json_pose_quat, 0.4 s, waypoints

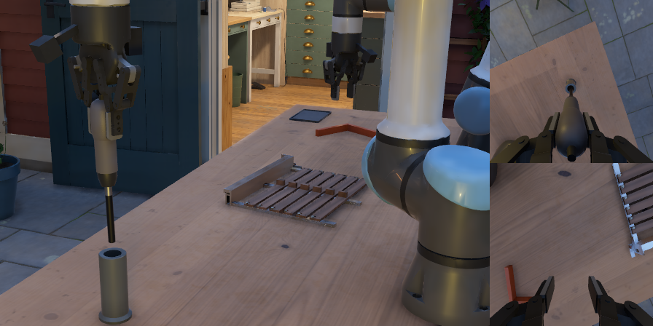R 416 -312 170, 0 1 -100, 51 86 1, 50. L 514 648 295, 0 2 -100, 92 -39 -1, 34. Camera 13 1418 513, 35 -89 -29, -93 -37 1
{"right": {"position": [0.416, -0.312, 0.170], "rotation": [0.001, -0.262, -0.965, -0.005], "gripper": 0.050}, "left": {"position": [0.514, 0.648, 0.295], "rotation": [0.007, -0.833, -0.553, -0.003], "gripper": 0.034}}

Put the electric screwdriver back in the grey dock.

{"left": {"position": [0.513, 0.650, 0.238], "gripper": 0.024}}
